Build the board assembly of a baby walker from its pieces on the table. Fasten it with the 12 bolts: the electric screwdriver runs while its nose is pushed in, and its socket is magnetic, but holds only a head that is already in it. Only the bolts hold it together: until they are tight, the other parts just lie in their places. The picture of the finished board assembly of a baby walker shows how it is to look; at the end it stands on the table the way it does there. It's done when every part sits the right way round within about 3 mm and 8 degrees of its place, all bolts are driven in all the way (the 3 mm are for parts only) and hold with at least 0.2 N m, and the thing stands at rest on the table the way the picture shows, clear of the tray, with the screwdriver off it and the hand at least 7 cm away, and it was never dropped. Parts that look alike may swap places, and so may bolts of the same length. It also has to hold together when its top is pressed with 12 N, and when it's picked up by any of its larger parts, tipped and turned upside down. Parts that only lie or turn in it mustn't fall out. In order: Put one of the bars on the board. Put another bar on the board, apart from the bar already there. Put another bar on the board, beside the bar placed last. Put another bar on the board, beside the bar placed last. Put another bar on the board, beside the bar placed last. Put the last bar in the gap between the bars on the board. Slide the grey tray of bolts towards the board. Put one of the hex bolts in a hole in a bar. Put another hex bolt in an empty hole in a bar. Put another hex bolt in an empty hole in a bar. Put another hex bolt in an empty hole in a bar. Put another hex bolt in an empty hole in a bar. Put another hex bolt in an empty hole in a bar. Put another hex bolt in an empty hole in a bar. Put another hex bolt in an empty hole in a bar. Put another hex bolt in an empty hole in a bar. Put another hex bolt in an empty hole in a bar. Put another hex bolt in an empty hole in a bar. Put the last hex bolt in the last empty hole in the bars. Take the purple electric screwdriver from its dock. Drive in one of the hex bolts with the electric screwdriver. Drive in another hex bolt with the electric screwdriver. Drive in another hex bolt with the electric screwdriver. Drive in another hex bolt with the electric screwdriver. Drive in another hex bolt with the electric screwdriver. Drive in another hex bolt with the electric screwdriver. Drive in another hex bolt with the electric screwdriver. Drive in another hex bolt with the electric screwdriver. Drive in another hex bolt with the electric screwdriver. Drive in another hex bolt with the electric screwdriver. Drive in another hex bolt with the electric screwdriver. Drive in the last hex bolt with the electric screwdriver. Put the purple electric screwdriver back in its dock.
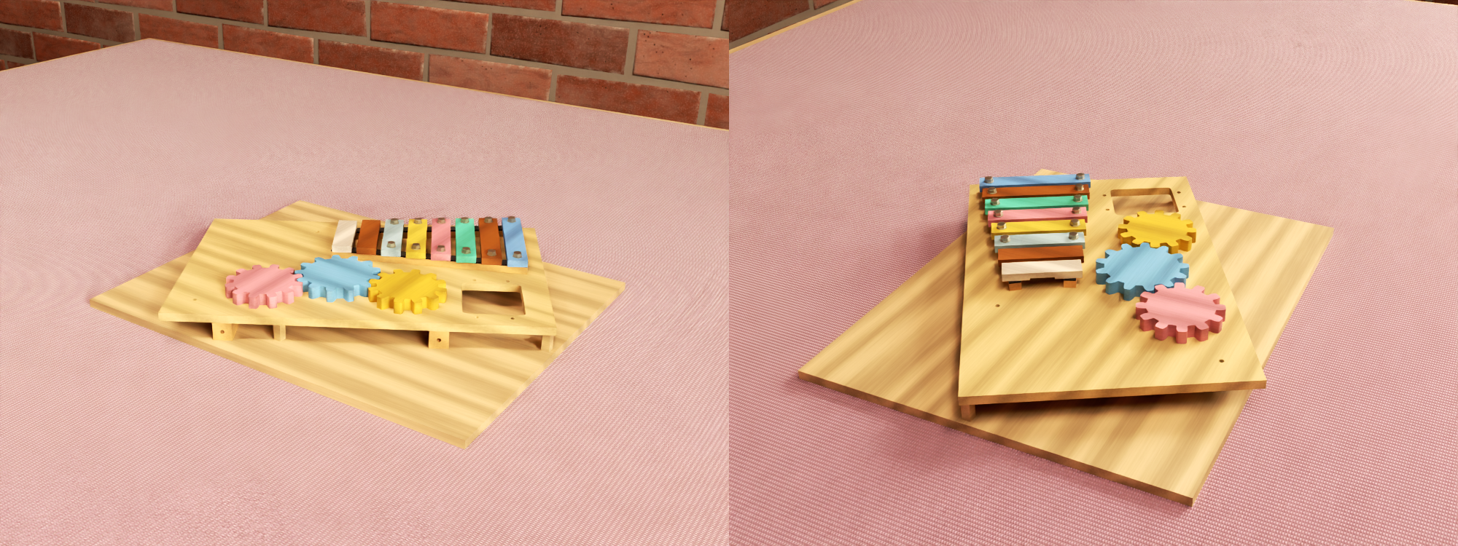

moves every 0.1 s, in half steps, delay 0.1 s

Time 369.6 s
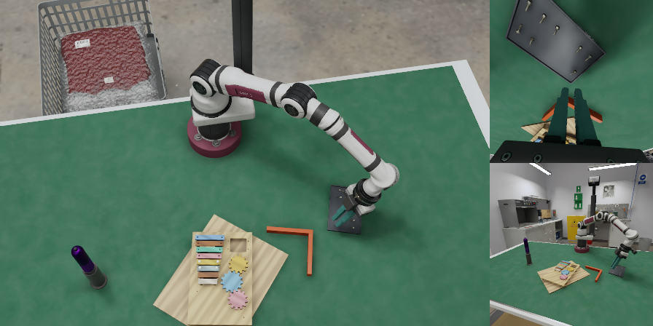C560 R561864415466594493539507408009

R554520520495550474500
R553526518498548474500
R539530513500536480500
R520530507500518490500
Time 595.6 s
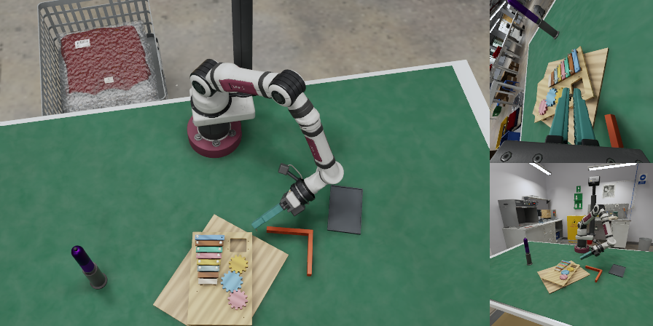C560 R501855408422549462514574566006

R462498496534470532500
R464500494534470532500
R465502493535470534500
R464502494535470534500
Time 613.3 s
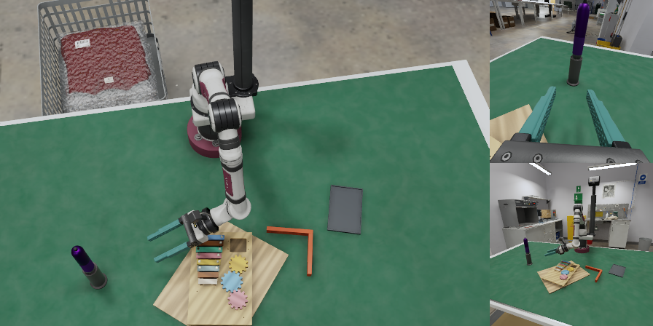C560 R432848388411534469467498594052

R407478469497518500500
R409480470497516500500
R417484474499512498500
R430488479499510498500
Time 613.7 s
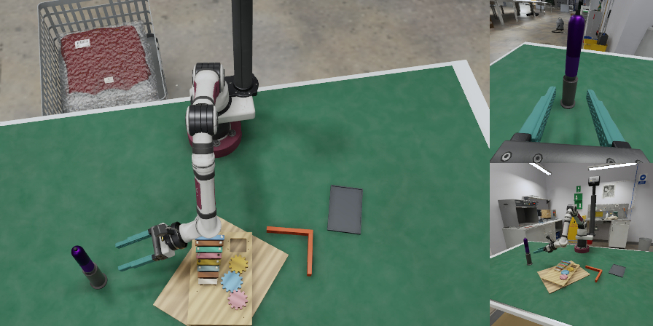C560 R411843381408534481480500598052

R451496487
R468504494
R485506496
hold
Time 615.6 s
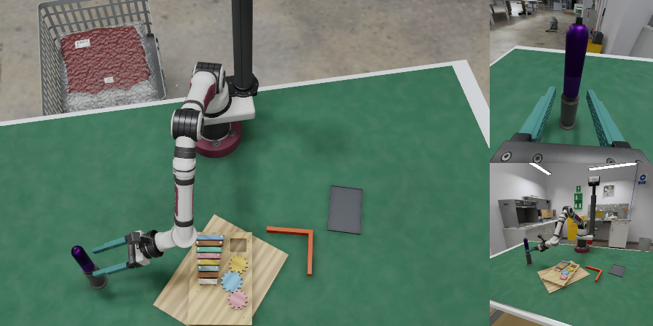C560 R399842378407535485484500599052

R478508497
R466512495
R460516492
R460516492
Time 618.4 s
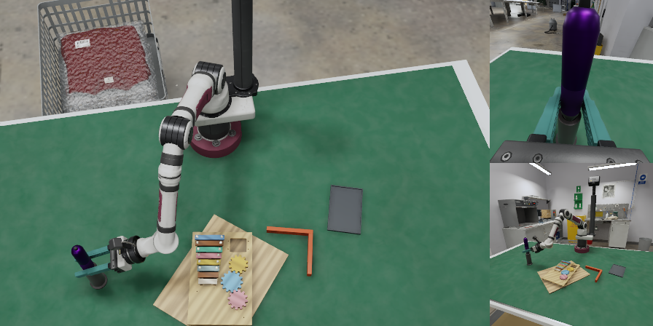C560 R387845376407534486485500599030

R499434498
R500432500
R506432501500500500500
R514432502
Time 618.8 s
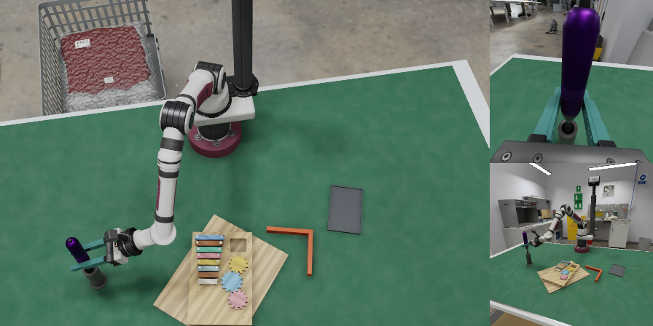C560 R388831376407534485484500599030

R534442502
R565468504
R594490506
R604502506
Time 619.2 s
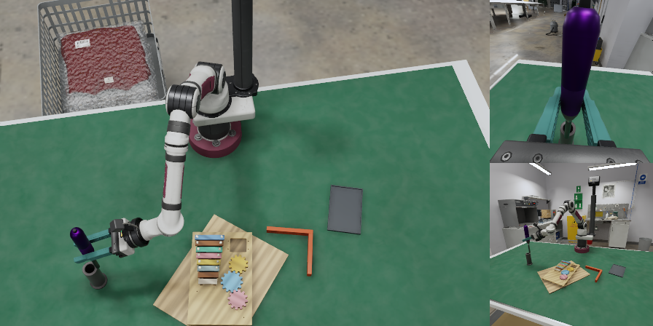C560 R396820377407534485484500599030

R606506506
R609508507
R609508507
R606508506
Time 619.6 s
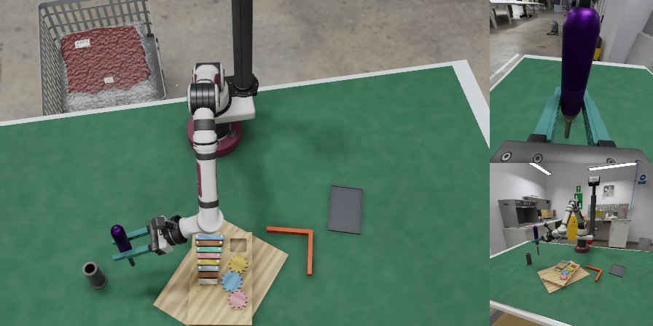C560 R419821378407534485484500599030

R606510506500502500500
R605508507
R608508508500500500500
R606508506
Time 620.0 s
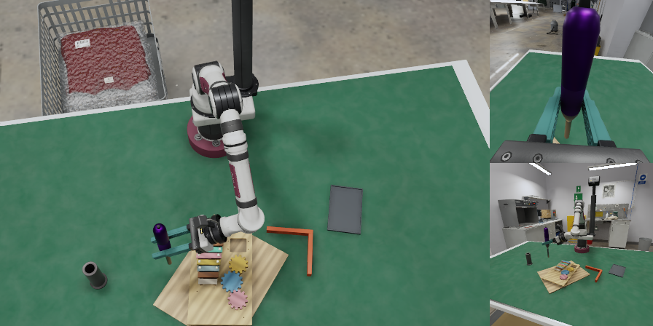C560 R442822380407534486485500599030

R600510508
R586514506500500500500
R565518504
R537522503
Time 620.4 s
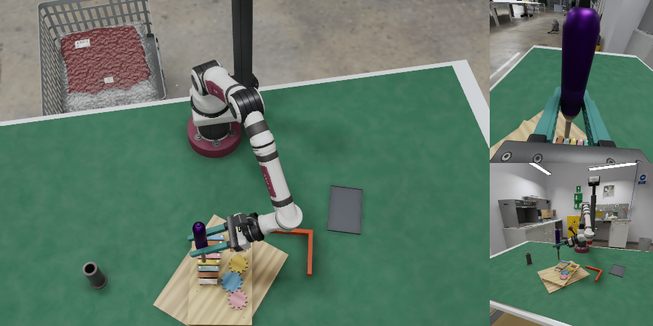C560 R464825381407534485484500599030

R516520501
R504512499
hold
hold
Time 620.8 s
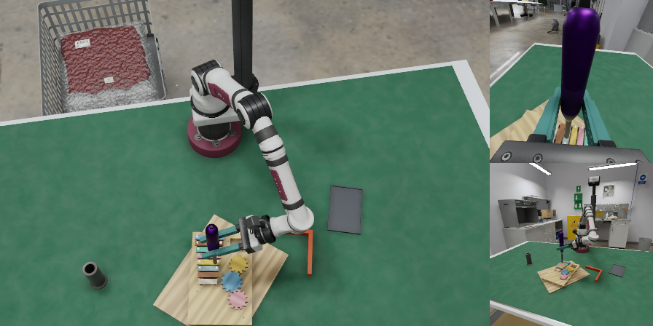C560 R469828382407534485485500599030

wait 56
R500502500
R500510500
R500520500
R502530499499500498500
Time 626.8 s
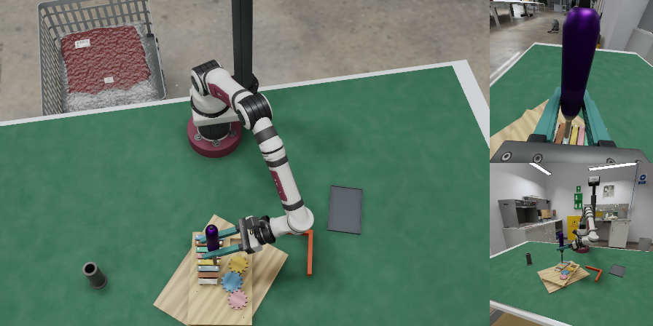C560 R469829382407534485484500599030

R503532500500500497500
R501524502500500497500
R500514500
R500506500
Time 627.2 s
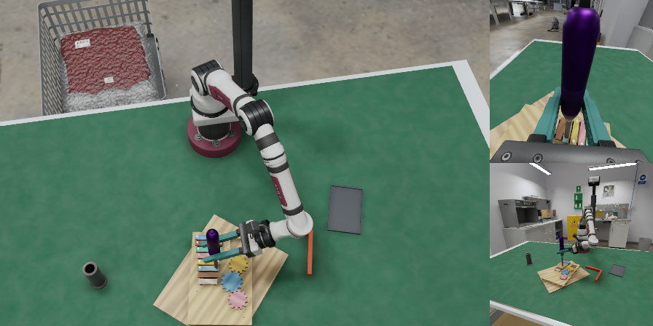C560 R469836382407535485485500599030

hold
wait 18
R502500499
R502500499500498500500
hold
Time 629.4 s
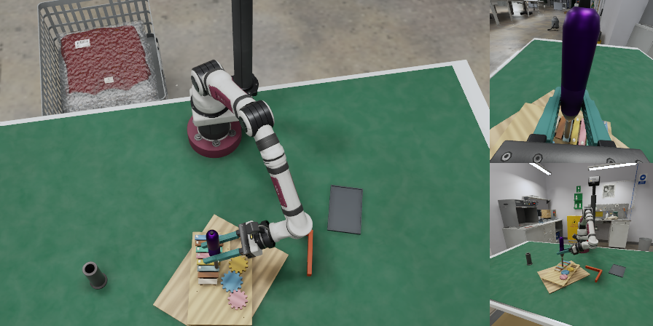C560 R469837382408535485485500599030

hold
hold
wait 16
R500502500
R500504500
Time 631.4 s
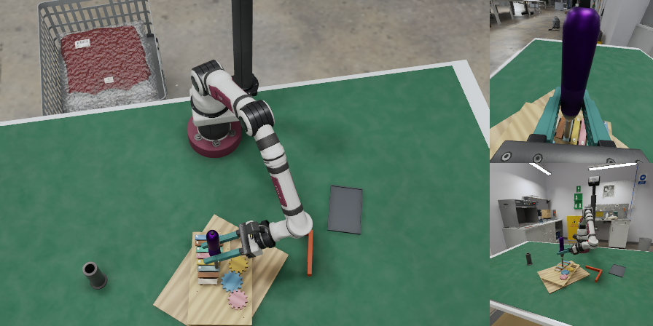C560 R469837382408535485484500599030

R500506500
R500506500
R500506500
hold
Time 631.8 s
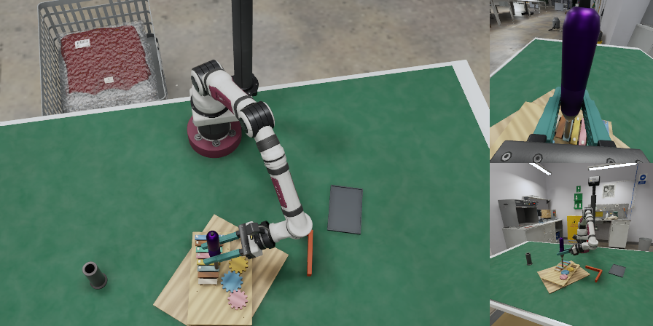C560 R469838382408535485484500599030

R500504500
R500504500
hold
hold
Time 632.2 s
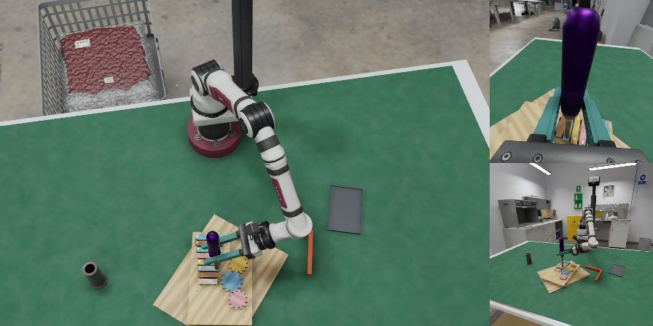C560 R469838381408535485484500599030

R500504500
hold
R500506500
hold
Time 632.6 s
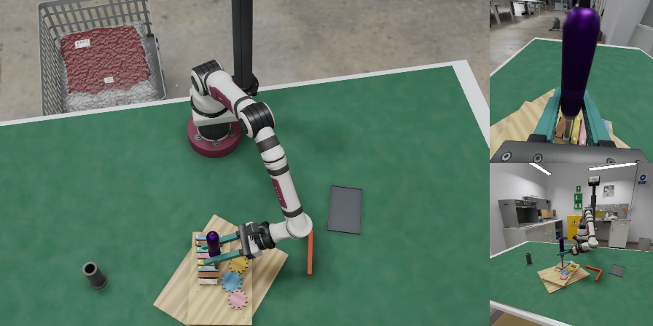C560 R469838381408535485484500599030

hold
hold
hold
hold
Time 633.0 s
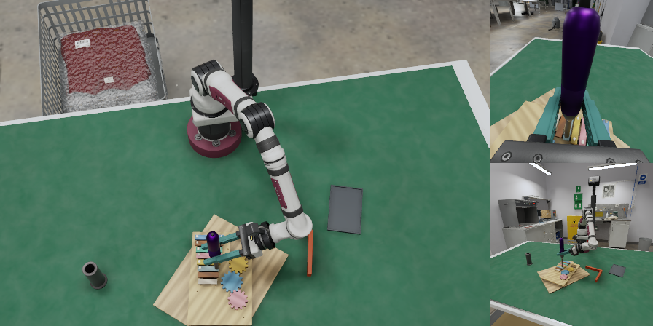C560 R469839381408535485484500599030

hold
R498504501
hold
R500504500
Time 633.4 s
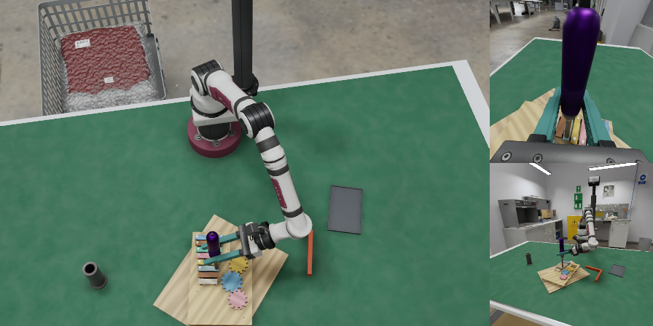C560 R469839382408535484484500599030

hold
hold
R500504500
hold
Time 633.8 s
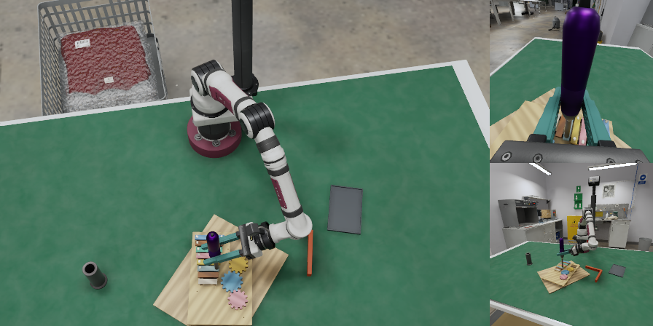C560 R469839382408535485484500599030

hold
R500504500
hold
hold
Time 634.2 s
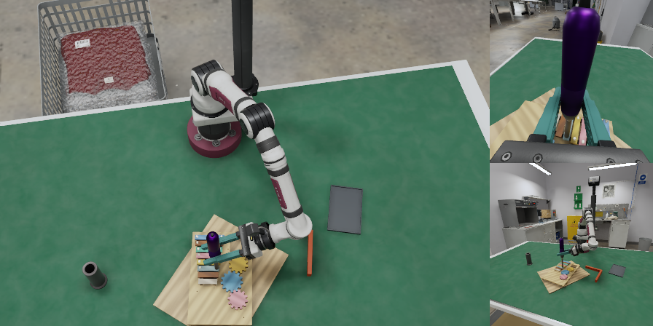C560 R469839381408535485484500599030

R500504500
hold
hold
R500504500
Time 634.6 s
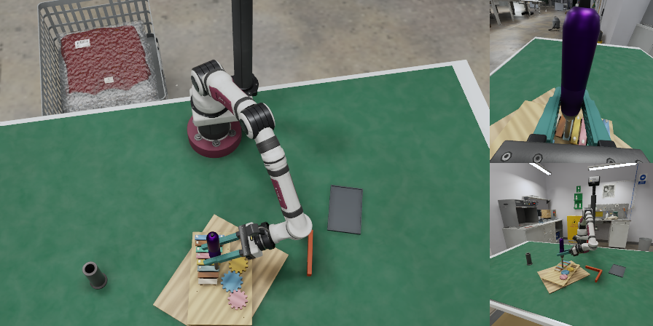C560 R469839381408535485484500599030

hold
hold
R500504500
hold
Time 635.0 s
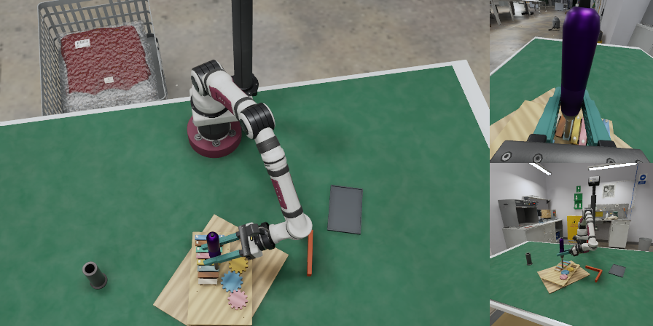C560 R469839381408535485484500599030

hold
R500504500
hold
hold
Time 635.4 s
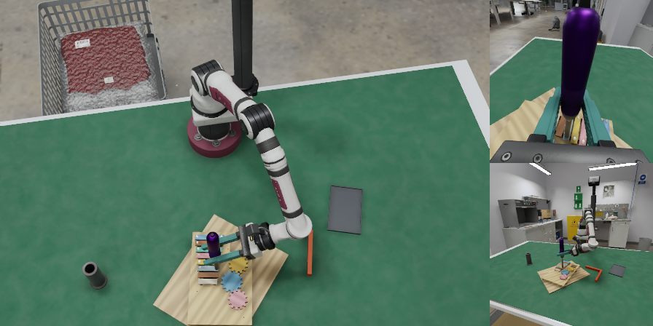C560 R469839381408535485484500599030

R500504500
hold
hold
R498504501
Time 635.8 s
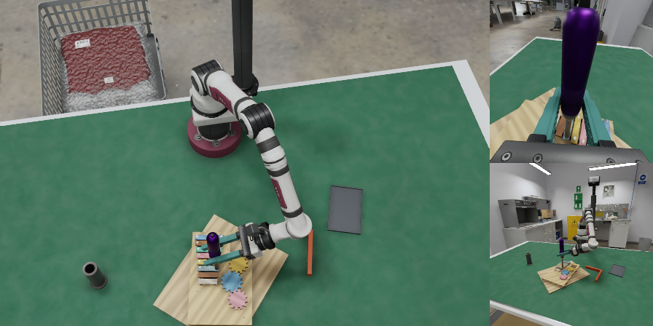C560 R469840381408535484482500598030

hold
hold
R500506500
hold
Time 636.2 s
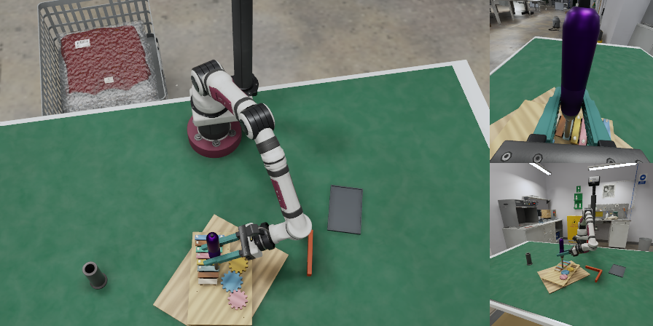C560 R469840381408535485484500599030

hold
R498506501
hold
hold
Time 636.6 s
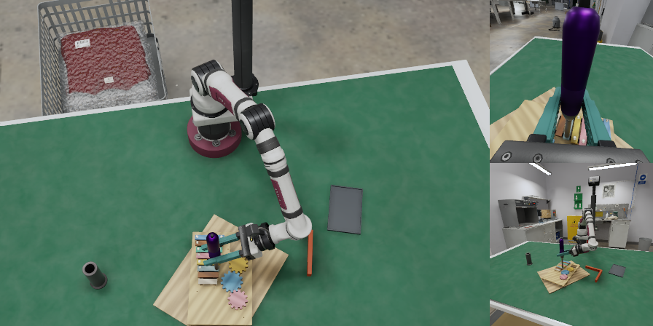C560 R469840381408535484484500599030

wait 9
R500504500500498500500
R502498499500494500500
R500494497500492500500
hold
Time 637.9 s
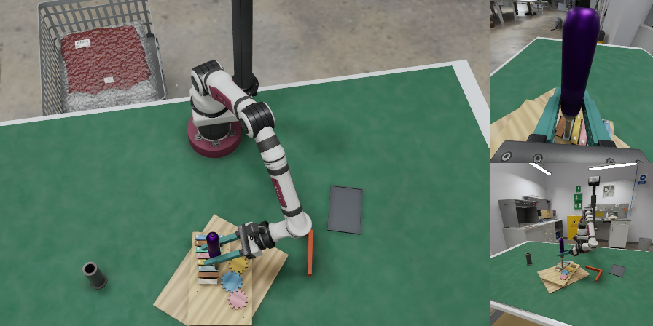C560 R469839381408535482481500598030

R500498500
R500496500
R500494500
R500490500
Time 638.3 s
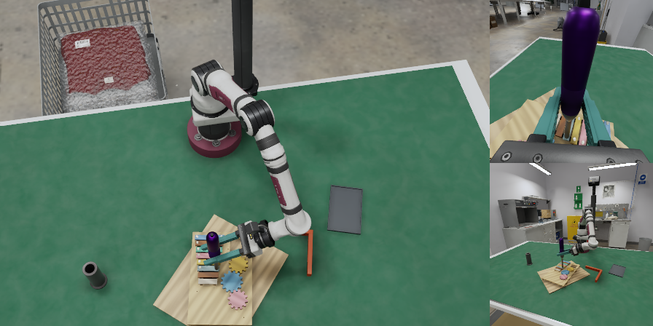C560 R469839381408535481479500598030

R500490500
hold
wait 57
R501498502
R502492509500502500500
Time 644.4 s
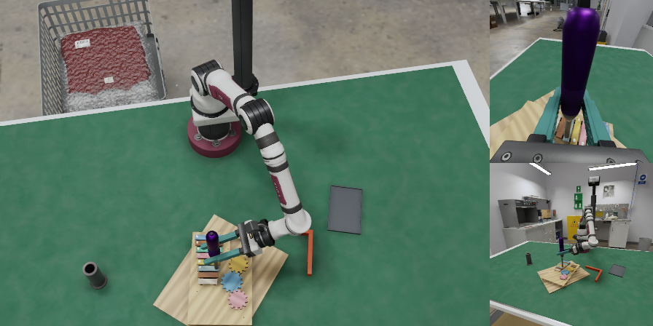C560 R469838381408535481479500598030

R501488519500506500500
R502494523500506500500
R503502520500506500500
R501502512
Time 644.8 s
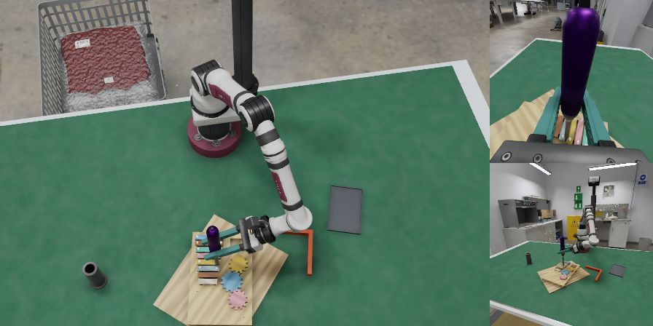C560 R470836384408535483482500598030

hold
hold
hold
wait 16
R501500502500502500500
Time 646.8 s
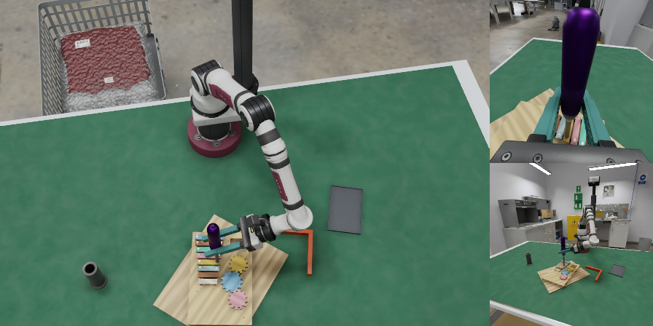C560 R470837386408535485484500599030

hold
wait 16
R500500500
R500502500
R500506500
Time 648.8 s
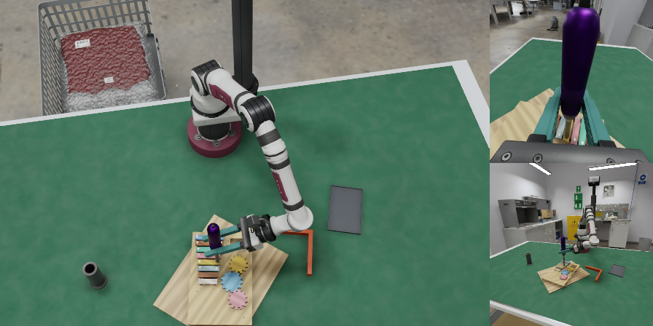C560 R470837386408535486485500599030

R500506500
R500506500
R500504500
R500506500
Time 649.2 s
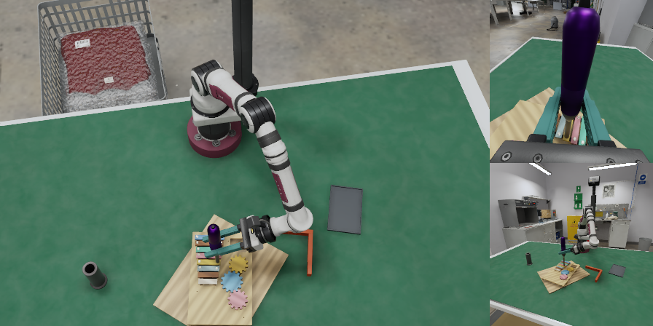C560 R470838386407535486485500599030

hold
hold
hold
hold
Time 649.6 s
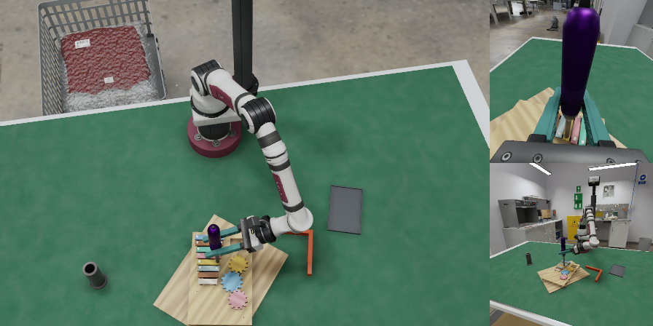C560 R470838386407535486485500599030

R498504501
hold
R500504500
hold
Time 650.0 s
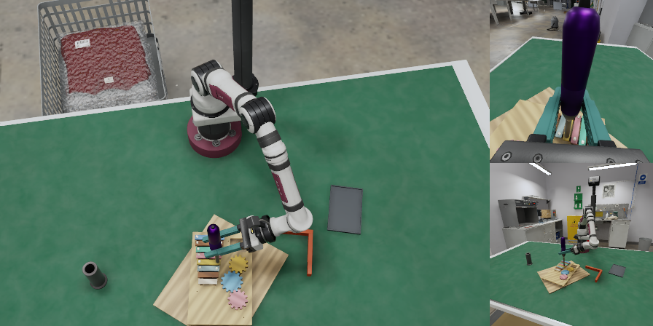C560 R470838386408535486485500599030

R500504500
hold
hold
R500504500
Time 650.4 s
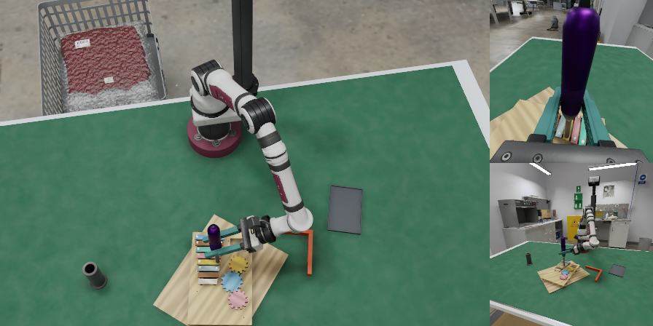C560 R470839386407535486485500599030

hold
R500504500
hold
hold
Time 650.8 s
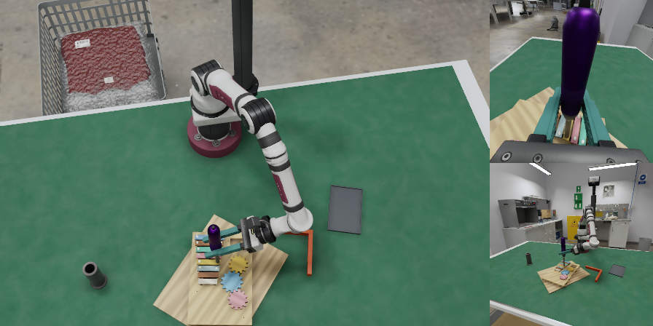C560 R470839386407535486485500599030

R498504501
hold
R500504500
R500504500
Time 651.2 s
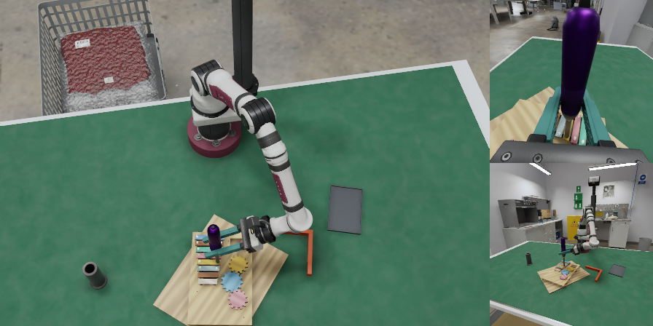C560 R470839386408535486485500599030

hold
hold
hold
R500504500
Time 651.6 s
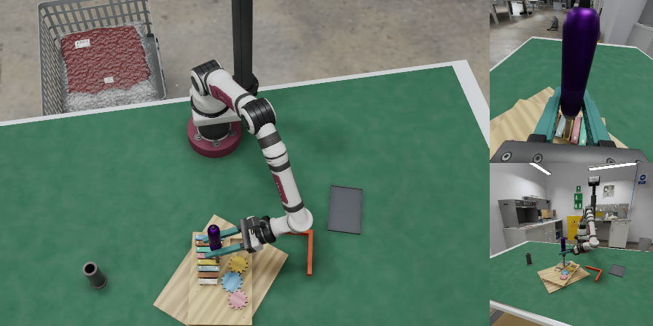C560 R470839386407535486485500599030

hold
hold
hold
R500504500
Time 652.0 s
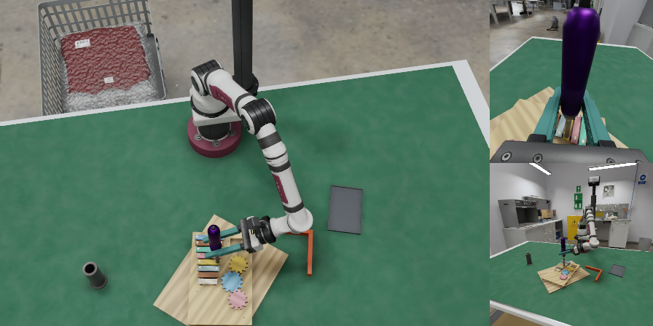C560 R470839386407535486485500599030

hold
hold
R498504501
hold
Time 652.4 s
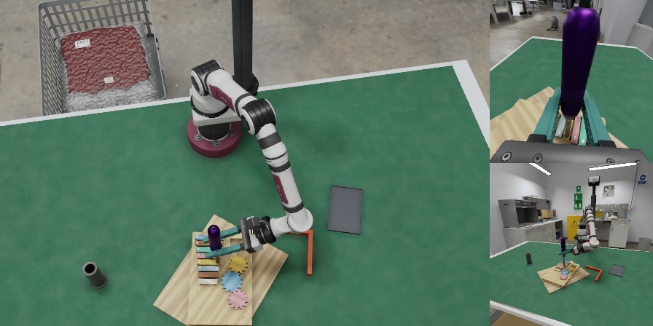C560 R470839386407535486485500599030

R500504500
R500504500
hold
hold
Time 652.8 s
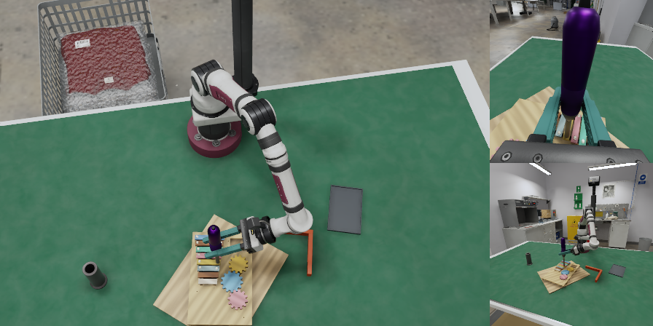C560 R470840386407535486485500599030

hold
R498504501
hold
hold
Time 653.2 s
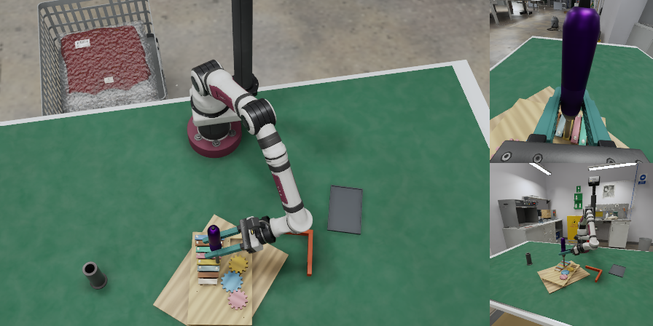C560 R470840386408535486485500599030

R500504500
hold
R500506500
hold
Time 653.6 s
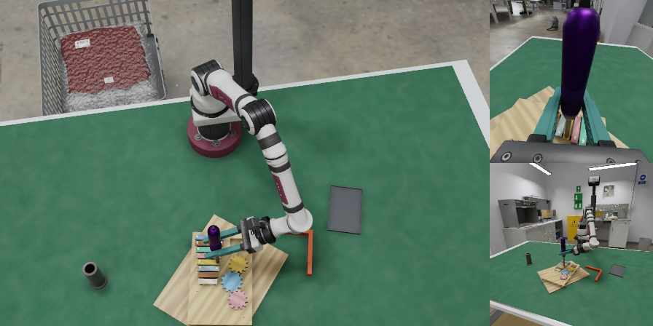C560 R470840386407535486485500599030

hold
R498506501
hold
hold
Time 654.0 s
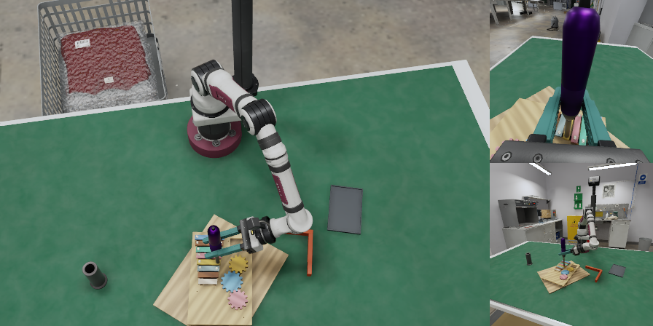C560 R470840386408535486485500599030

R500500500
hold
hold
R500502500
